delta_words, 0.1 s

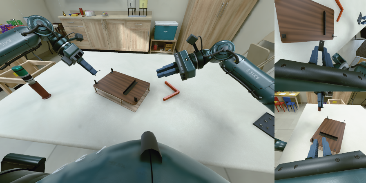R 98 224 337, -88 46 9, -1 -22 98, 14. L -206 238 368, 60 80 -6, 61 -50 -62, 14. Base. Head 6 45. Camera 441, 0 71 71, 100 0 0

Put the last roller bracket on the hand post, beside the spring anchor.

R up 1 away 3 tipaway 14 ccw 8 tipright 2 L right 49 near 4 tipaway 7 cw 9 tipright 7 close 5 B500500500 E501501
